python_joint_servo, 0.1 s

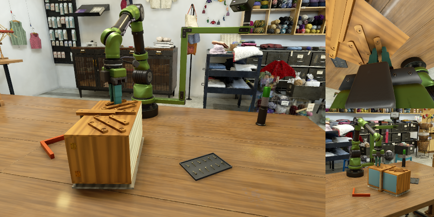R joints 11 8 13 110 -23 74 17, 355 4 184, 0 0 -100, -58 -82 0, 15. Camera 1021 324 400, -93 -19 -33, -21 98 1
arm.servo_j([0.196, 0.132, 0.225, 1.919, -0.396, 1.293, 0.296])
arm.gripper.move(0.015)

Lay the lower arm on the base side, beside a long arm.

arm.servo_j([0.196, 0.132, 0.225, 1.927, -0.393, 1.279, 0.304])
arm.gripper.move(0.000)
